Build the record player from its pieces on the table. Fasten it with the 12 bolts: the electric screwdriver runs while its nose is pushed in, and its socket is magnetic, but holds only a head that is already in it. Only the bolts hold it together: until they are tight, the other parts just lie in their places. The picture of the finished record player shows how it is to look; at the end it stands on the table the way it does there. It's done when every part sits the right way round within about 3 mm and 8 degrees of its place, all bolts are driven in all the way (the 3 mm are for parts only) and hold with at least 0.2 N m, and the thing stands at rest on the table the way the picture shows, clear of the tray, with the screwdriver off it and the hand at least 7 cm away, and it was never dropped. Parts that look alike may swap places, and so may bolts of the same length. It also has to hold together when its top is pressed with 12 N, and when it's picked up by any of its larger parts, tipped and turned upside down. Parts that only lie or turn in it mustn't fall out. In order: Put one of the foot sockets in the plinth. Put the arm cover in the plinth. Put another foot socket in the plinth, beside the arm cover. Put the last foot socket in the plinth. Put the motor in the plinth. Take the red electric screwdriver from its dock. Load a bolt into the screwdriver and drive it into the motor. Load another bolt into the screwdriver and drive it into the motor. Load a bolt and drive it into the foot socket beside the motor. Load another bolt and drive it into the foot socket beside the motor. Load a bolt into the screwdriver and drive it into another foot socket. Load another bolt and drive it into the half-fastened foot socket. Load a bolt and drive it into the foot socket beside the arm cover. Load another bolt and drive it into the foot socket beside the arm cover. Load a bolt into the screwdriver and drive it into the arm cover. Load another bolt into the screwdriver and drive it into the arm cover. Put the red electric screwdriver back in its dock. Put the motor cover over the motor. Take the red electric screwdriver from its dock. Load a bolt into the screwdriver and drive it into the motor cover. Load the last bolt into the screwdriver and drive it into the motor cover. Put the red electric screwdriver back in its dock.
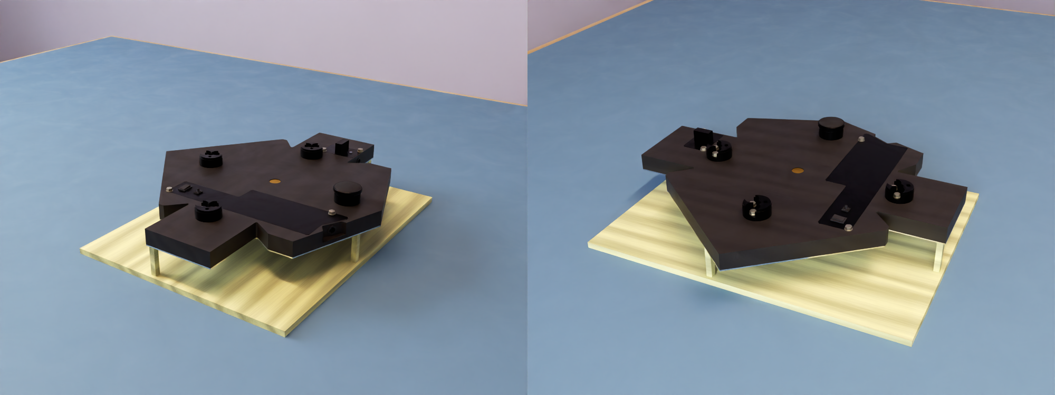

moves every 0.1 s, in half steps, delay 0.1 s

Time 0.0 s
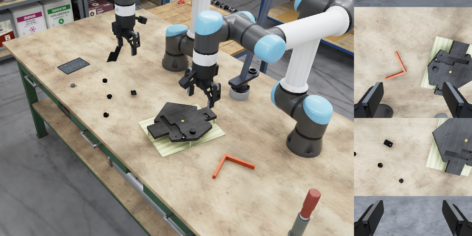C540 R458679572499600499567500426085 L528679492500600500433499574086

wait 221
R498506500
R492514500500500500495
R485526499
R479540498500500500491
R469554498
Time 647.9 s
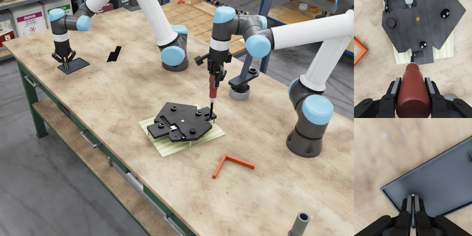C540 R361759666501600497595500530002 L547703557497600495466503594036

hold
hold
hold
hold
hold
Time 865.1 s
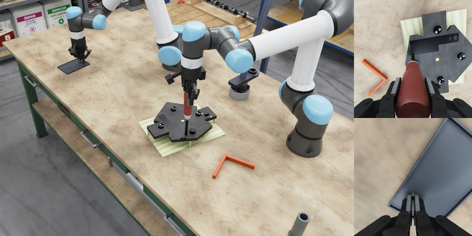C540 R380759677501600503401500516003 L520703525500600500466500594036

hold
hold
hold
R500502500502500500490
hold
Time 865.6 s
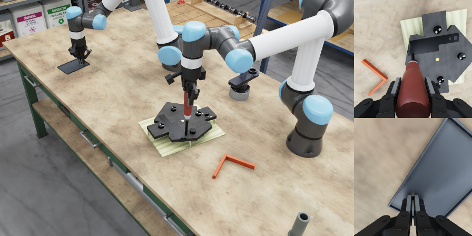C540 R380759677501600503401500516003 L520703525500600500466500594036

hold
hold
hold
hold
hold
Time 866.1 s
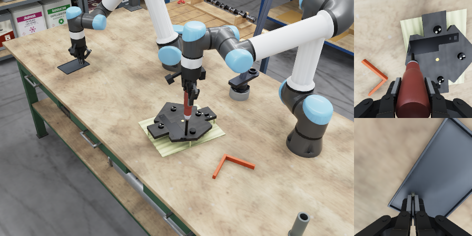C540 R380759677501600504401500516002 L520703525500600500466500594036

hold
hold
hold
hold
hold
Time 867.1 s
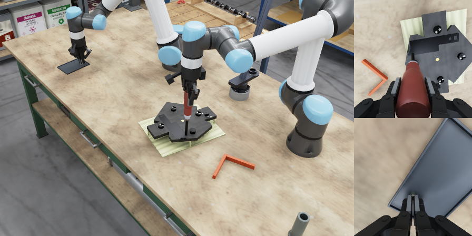C540 R380759677501600504401500516002 L520703525500600500466500594036

hold
hold
hold
hold
hold
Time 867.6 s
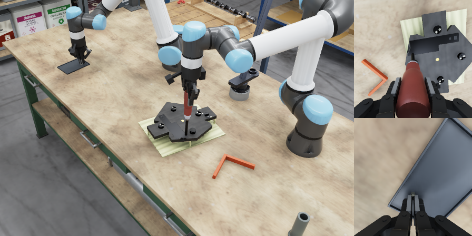C540 R380759677501600504401500516002 L520703525500600500466500594036

hold
hold
hold
hold
hold
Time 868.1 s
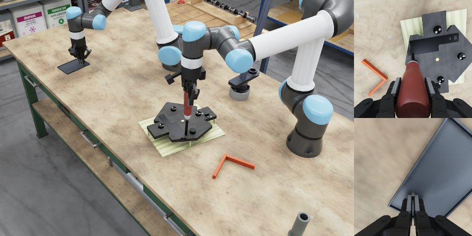C540 R380759677501600504401500516002 L520703525500600500466500594036

hold
hold
hold
hold
hold
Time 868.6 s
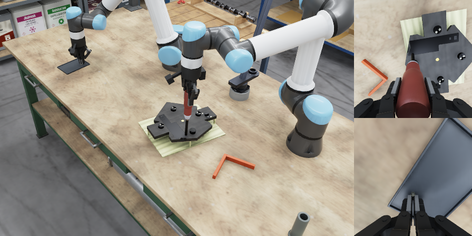C540 R380759677501600504401500516002 L520703525500600500466500594036

hold
hold
hold
hold
hold
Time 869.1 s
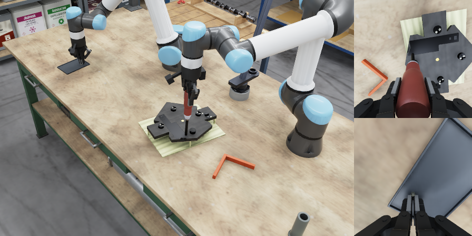C540 R380759677501600504401500516002 L520703525500600500466500594036

hold
hold
hold
hold
hold
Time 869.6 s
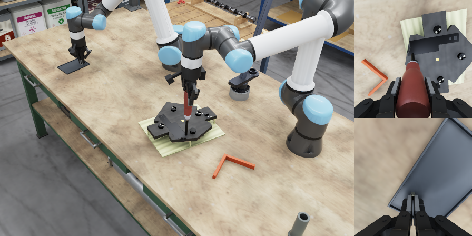C540 R380759677501600504401500516002 L520703525500600500466500594036

hold
hold
hold
hold
hold
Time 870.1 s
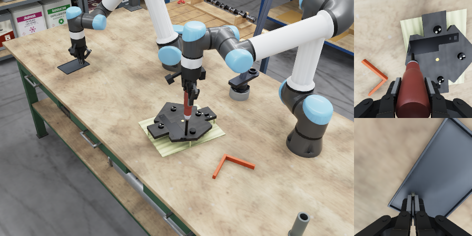C540 R380759677501600504401500516002 L520703525500600500466500594036

hold
hold
hold
hold
hold
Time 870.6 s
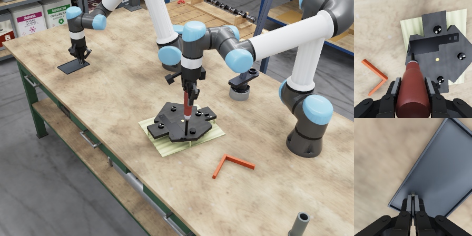C540 R380759677501600504401500516002 L520703525500600500466500594036

hold
hold
hold
hold
hold
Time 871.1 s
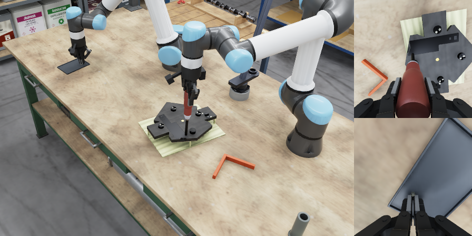C540 R380759677501600504401500516002 L520703525500600500466500594036

hold
hold
hold
hold
hold
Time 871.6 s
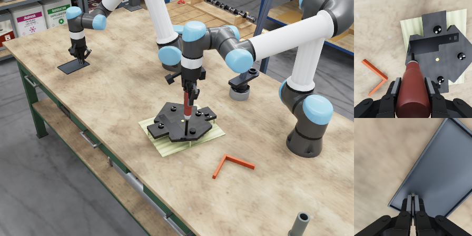C540 R380759677501600504401500516002 L520703525500600500466500594036

hold
hold
L502504500
R500496500 L500500500
R502486498498500500500 L500492500
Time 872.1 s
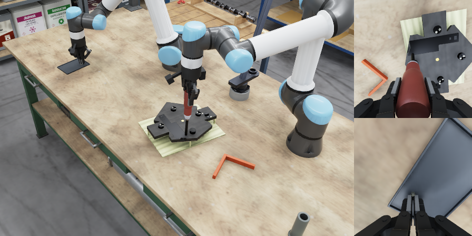C540 R380759677501600504401500516002 L520703525500600500466500594036

R505474495498500498500 L500476502
R512466487495496495500 L499462504
R522462477491492494500 L490448512
R538464466484488491500 L482448522
R552470454479484486500 L473450536
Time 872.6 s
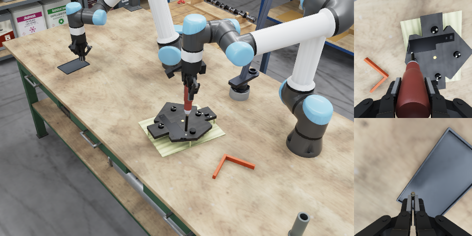C540 R383752674503600500401503513002 L520696527500600500466500594036

R564476444472478481500 L464458553
R574484433467474478500 L455472567
R577492429465474479500 L450482576
R577494431465474479500 L447486579
R581494428464472477500 L443486581
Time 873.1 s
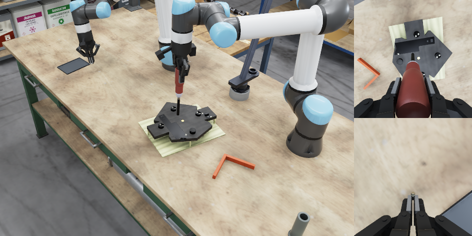C540 R400746659519596478402518491002 L510686542501600500466500594036

R581492428464472477500 L444488583
R581490428464472477500 L444488583
R579490428464474477500 L447490581
R581490426464474477500 L445490581
R581488426464472477500 L443492581
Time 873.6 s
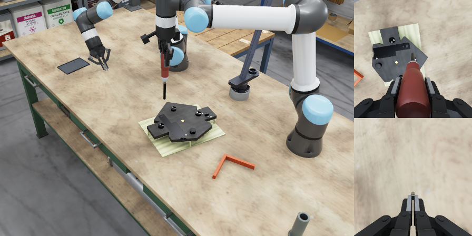C540 R421744639545579459413528459002 L495683564500600500466500594036

R581488428464472477500 L443494579
R577490431464474477500 L448496572
R577490431464474477500 L454500565
R577490429464472477500 L464506553
R577490429464472477500 L475510538
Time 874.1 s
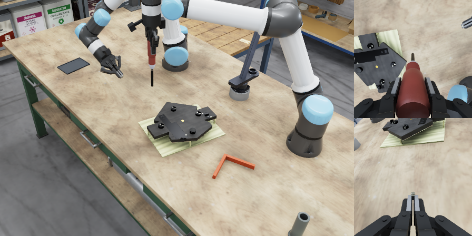C540 R443741620570554453433526431002 L481682585500600500466500594036

R579492428464474477500 L483512526
R576492433465476479500 L488512513
R574492435465474479500 L495510503
R566494443469476480500 L498504500
R557496451476480483500
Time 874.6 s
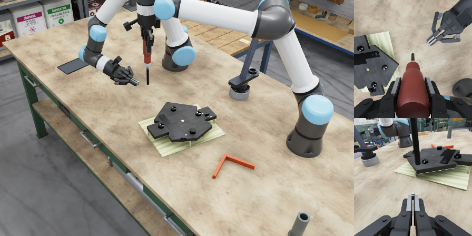C540 R463738601588525460457511411002 L477686591500600500466500594036

R543496462481486486500
R529498473486492491500
R517500484491496494500 L500500500
hold
R502500500
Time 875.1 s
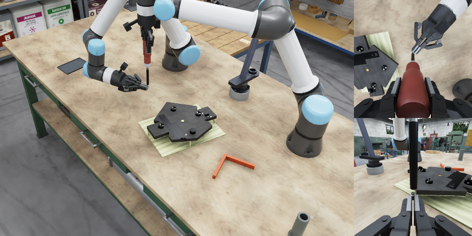C540 R474737592594510469469500405002 L477686591500600500466500594036

hold
hold
hold
R500500500
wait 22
R500500500500500502500
R500498500503500504500 L500500500
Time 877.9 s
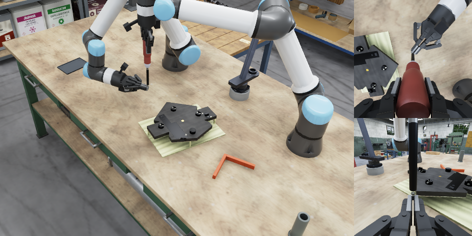C540 R474737592595509469469500405002 L476686591500600500466500594036

R498498500503500505500
R498500500502500508500 L500498500
R500500500501500506500 L498496500
hold
L500498500
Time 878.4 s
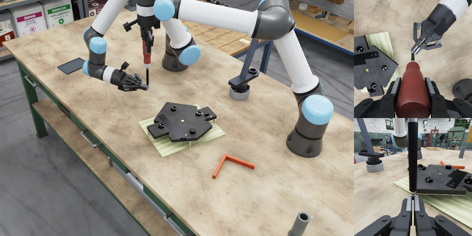C540 R474737592594514469469500405002 L476686591500600500466500594036

hold
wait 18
L500502500
L500504500
L500504500
L500504500
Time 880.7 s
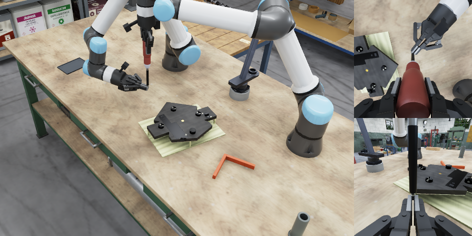C540 R474737592594514469469500405002 L476687591500600500466500594036

L500504500
L500504500
L500506500
L500510500
L500512500
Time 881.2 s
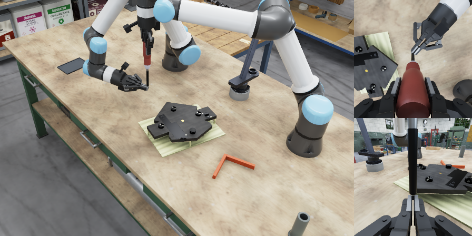C540 R474738592594515469469500405002 L476688591500600500466500594036

L500510502
hold
hold
L500498500
L500496500
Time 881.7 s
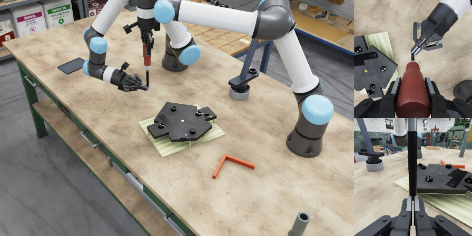C540 R474738592594515469469500405002 L476689591500600500466500594036

hold
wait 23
R500500498500500500514
R500500500500500500509
hold
hold
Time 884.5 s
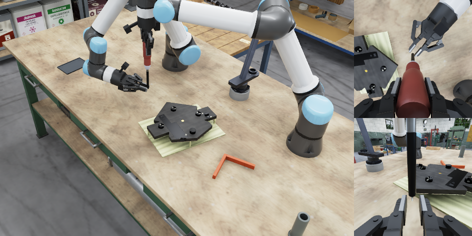C540 R474737592594515469469500405018 L476689591500600500466500594036

hold
R494500501 L502496498
R488498502 L502492491
R483494508499498506500 L508492480
R480492510499494513500 L513494467
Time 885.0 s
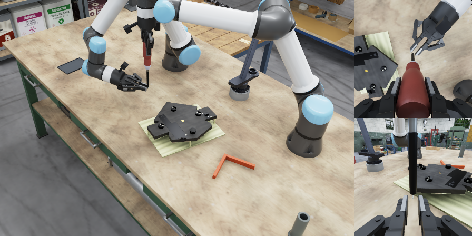C540 R473737592594515469469500405015 L477688591500600500466500594036

R474488514497486525500 L520498451
R471482516495480536500 L525502435
R470476521494474550500 L530504420
R470474523492470561500 L535508415
R472470524490466570500 L535514413
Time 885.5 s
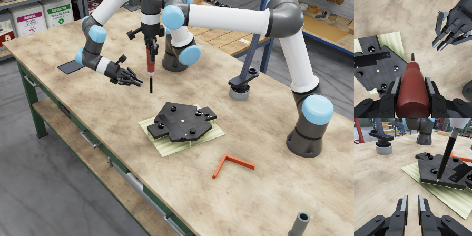C540 R466733597590539481483490402015 L482689576500600501466499594036

R474472524490464571500 L532518420
R472470522490464571500 L527522433
R472470522491462573500 L520522449
R472468522491464573500 L512524469
R474468522492466569500 L505522485
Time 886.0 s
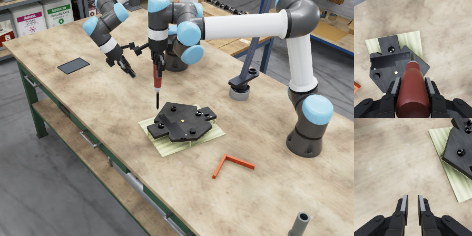C540 R458726603552585499525484404015 L490694556500600501466499594036

R475472519492470561500 L503518495
R479478515494476550500 L500514498
R486484511497482535500 L500506500
R491490508499488525500
R496496503499494515500
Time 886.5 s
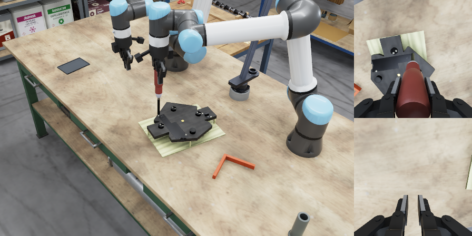C540 R452719608506600500552497415015 L491699554500600500466500594036

hold
R500500500
hold
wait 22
L500500502
hold
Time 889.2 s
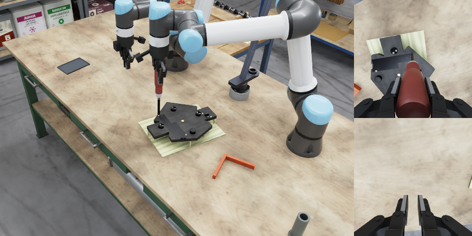C540 R452718608499600500555500416015 L491699554500600500466500594036

L498500502
L498500502
hold
L500500502
L500502500
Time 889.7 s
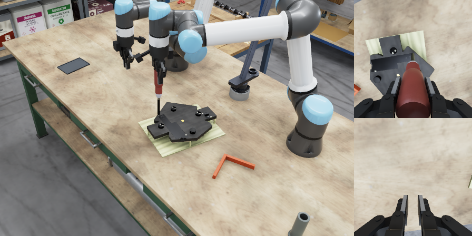C540 R452718608499600500555500416015 L490700555500600500466500594036

L500502500
hold
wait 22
L500500500
L500502500
L500502500
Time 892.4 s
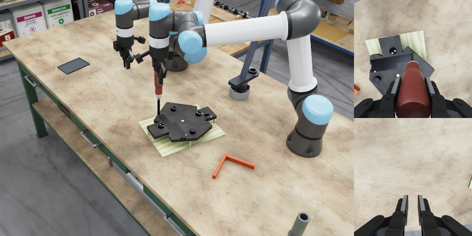C540 R452718608499600500555500416015 L490700555500600500466500594036

L500502500
L500502500
L500502500
hold
hold
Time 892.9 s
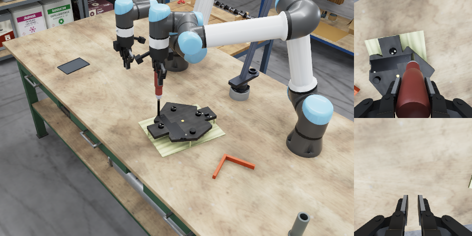C540 R452718608499600500555500416015 L490701555500600500466500594036

hold
hold
hold
hold
hold
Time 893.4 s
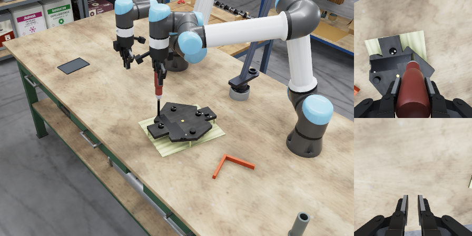C540 R452718608499600500555500416015 L490701555500600500466500594036

hold
hold
hold
hold
hold
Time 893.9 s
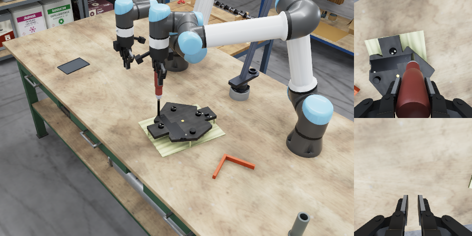C540 R452718608499600500555500416015 L490701555500600500466500594036

hold
hold
hold
hold
L500502500
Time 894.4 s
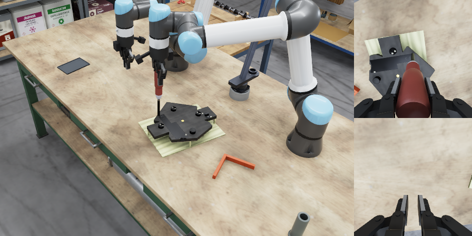C540 R452718608499600500555500416015 L490701555500600500466500594036

L500504500
L500506500
L500510500
L500510500
L500510498
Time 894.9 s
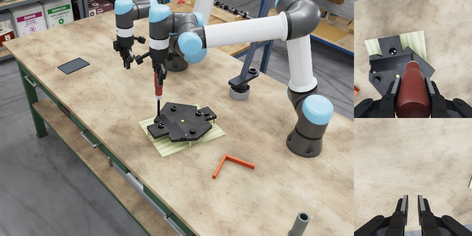C540 R452718608499600500555500416015 L490702555500600500466500594036

hold
hold
L500508500
hold
hold
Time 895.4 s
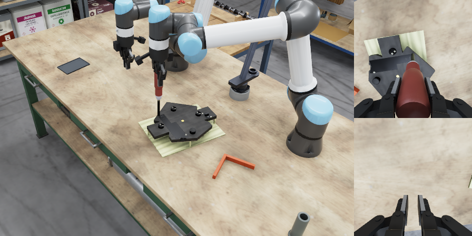C540 R452718608499600500555500416015 L490702555500600501466500594036

L500508500
hold
hold
hold
hold
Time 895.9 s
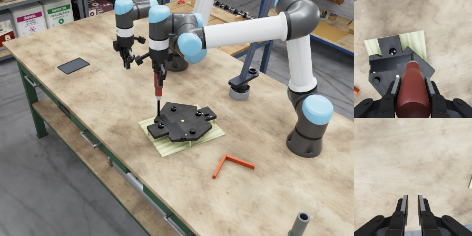C540 R452718608499600500555500416015 L490702555500600500466500594036

hold
hold
hold
hold
hold
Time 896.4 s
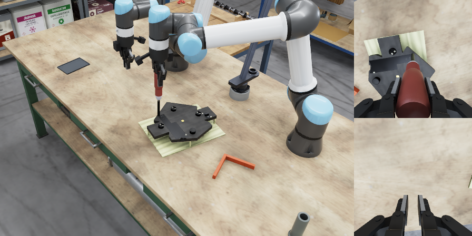C540 R452718608499600500555500416015 L490702555500600500466500594036

hold
hold
hold
hold
hold
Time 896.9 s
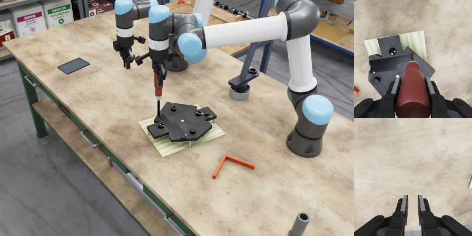C540 R452718608499600500555500416015 L490702555500600500466500594036

hold
hold
L500508500
hold
hold
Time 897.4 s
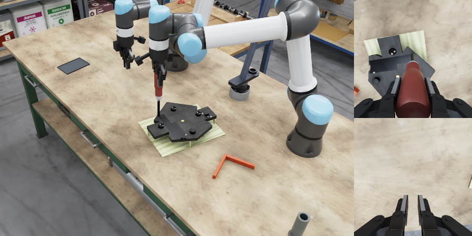C540 R452718608499600500555500416015 L490703555500600500466500594036

hold
hold
hold
hold
hold
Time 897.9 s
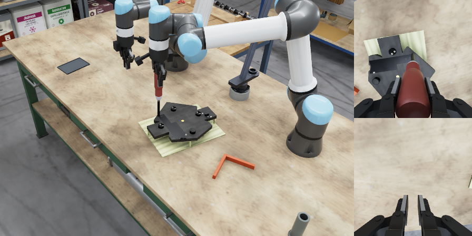C540 R452718608499600500555500416015 L490703555500600500466500594036

L500508500
hold
hold
hold
hold
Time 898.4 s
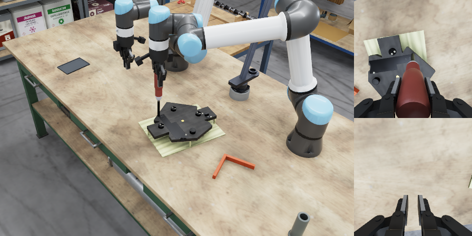C540 R452718608499600500555500416015 L490703555500600500466500594036

L502506500
hold
L500508500
L500508500
hold
